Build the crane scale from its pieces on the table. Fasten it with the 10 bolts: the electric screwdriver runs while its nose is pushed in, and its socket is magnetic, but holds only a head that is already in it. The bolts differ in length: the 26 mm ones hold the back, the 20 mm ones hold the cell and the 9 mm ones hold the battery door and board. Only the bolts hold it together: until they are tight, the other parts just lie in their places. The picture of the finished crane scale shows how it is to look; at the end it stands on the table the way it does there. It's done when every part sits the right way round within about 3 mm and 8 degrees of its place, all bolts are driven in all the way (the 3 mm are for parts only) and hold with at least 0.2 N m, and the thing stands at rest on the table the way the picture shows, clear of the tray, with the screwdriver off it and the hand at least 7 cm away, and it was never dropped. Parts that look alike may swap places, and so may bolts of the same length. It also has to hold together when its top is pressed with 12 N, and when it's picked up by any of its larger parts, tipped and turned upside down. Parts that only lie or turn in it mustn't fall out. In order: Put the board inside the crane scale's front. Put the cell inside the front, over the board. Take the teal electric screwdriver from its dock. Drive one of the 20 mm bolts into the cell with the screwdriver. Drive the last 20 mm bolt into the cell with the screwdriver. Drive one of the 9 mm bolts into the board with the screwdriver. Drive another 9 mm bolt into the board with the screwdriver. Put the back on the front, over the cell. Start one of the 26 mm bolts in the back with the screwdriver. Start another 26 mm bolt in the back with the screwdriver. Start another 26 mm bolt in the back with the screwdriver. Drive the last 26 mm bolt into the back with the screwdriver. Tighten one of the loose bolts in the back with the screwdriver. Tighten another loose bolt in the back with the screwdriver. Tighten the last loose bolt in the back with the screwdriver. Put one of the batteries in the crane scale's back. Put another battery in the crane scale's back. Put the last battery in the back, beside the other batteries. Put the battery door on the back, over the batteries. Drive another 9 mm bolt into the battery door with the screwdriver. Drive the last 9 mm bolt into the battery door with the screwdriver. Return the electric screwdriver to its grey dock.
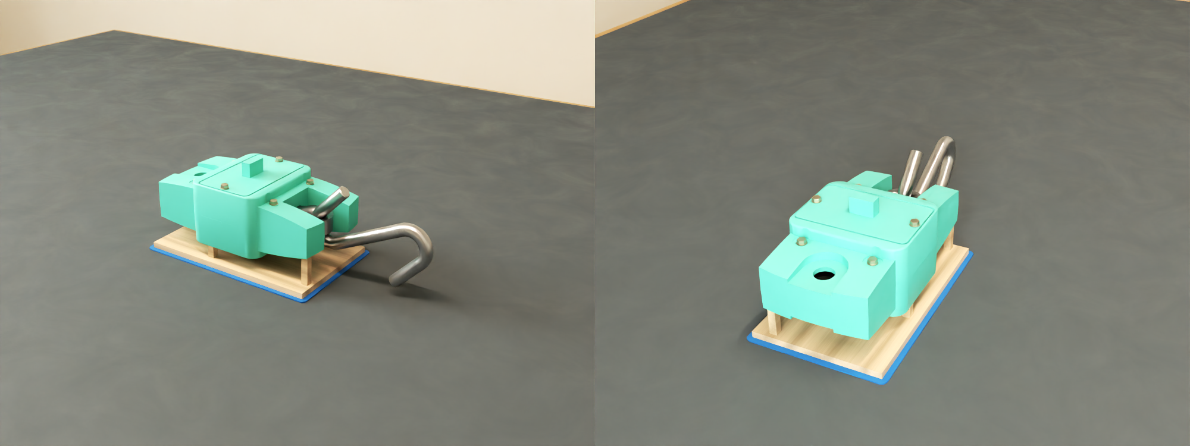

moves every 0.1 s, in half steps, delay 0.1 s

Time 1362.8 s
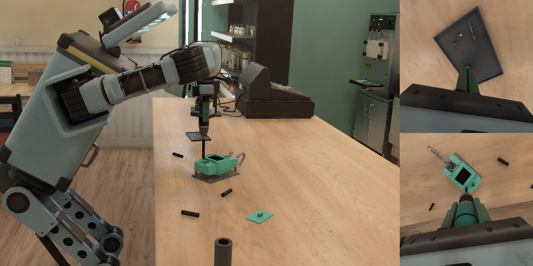C515 R508590638501600500509500400037e495533562 L508640779501600500414501550002e432573776

hold
R498508498
R498508498e500498496
R498508496
R500506496
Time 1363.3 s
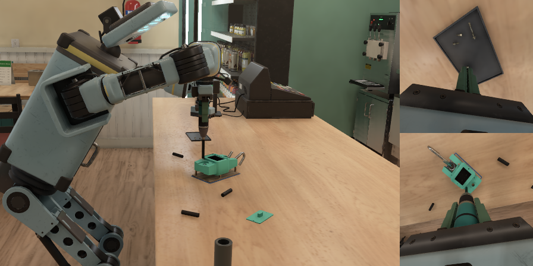C515 R507590638502600501509501400037e495533561 L508640779501600500414501550002e432572776

R502508498
R504506498
R504508500
hold
R504506502
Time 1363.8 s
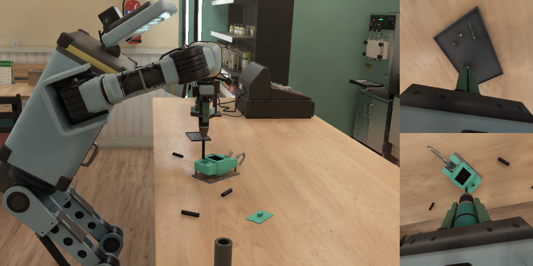C515 R508590638500600501509501400037e495533561 L508640779501600500414501550002e432572776

R502506500
R498506500
hold
hold
hold
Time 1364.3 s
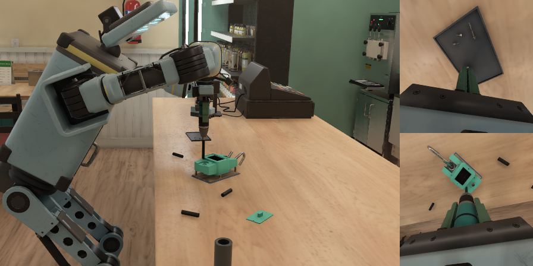C515 R507590638501600501509501400037e495533561 L508640779501600500414501550002e432572776

hold
hold
hold
hold
hold
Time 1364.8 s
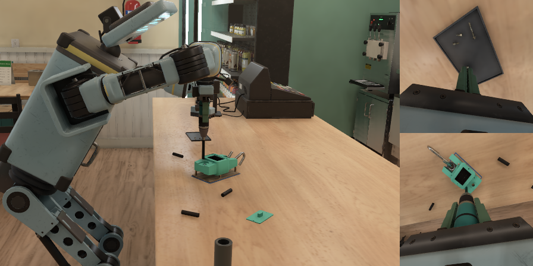C515 R508590638501600501509501400037e495533561 L508640779501600500414501550002e432572776

hold
hold
hold
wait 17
R500502500 L500498500
R500498500 L500496500
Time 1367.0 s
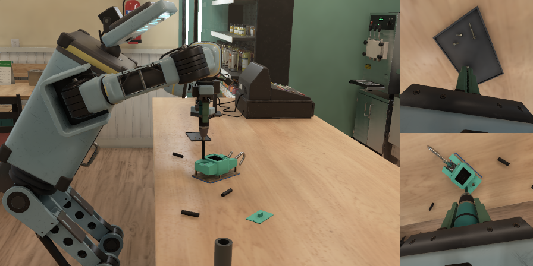C515 R508590638501600501509501400037e495533561 L508640779501600500414501550002e432572776

R500490500 L500490498
R500484500 L501484492498498500500
R500472502 L502478476492494501500
R501468510502500500500 L501478454484488499500
R506474530510500501500 L505480425474480500500
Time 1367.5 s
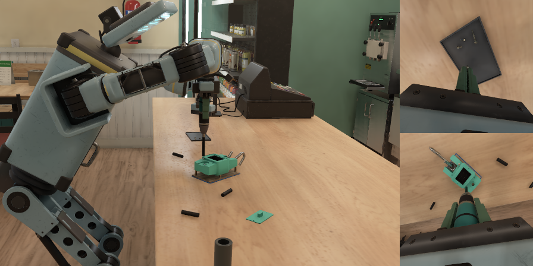C515 R508586639501600501509501400037e494531562 L509635774501600494411504546002e431571776

R513482549520500503500 L508482403466474500500
R521496571530498504500e509520517 L513480393462472503500
R524504585536498504500 L517478391460470505500
R524504597540500503500 L516476387458470507500
R523502605542500503500 L514472387458472509500
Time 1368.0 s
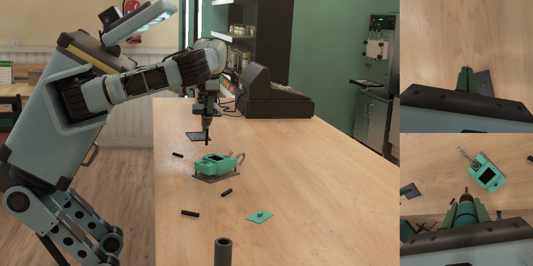C515 R512585656498597526509526404037e496535566 L512630748504593464403512520002e433573776

R523502607542500503500 L513472389459474511500e514510493
R523502599540500503500 L513474393459476513500
R518498585536500502500 L510478407465478512500
R515496567528500502500 L507482425471484510500
R511496545520500501500 L505486450480490507500
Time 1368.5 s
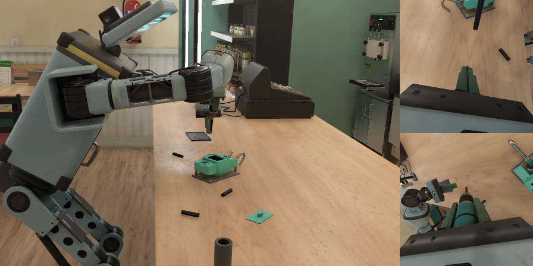C515 R518585682495581558508558419037e499548576 L515624720506576435400503494002e436576773

R506498526512500501500 L502488472488494505500
R503498510 L499494486
R500498502502500500500
hold
hold
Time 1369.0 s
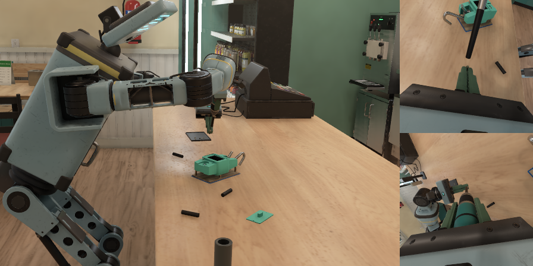C515 R520585687494577564508564423037e499552579 L515622714507570429400500490002e437578773

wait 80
R498498500
R498502502
R496508504
R496514506
R495516508e500502504
R495518510 Le500494502
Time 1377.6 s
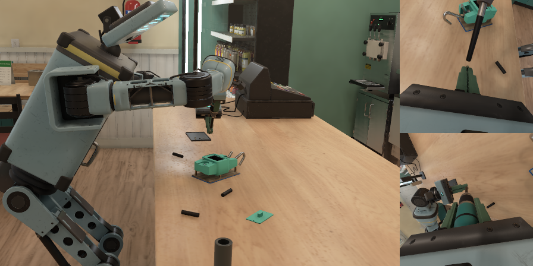C515 R519588688494577564507564423037e500553580 L515622714507570429400500490002e437578773

R497512508 L500496500
R498502504
hold
hold
hold
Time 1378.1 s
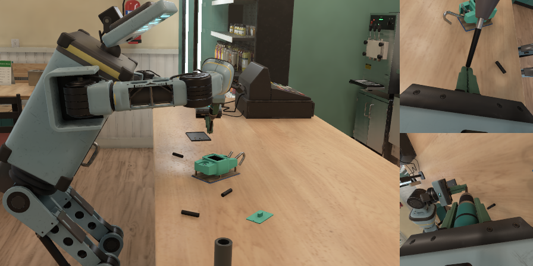C515 R518590689495577564507564423037e499553581 L515622714507571430400500490002e438577773

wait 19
R498502502
R498504502
R498508506
R499510508
R499510508
R499508508 L500496498
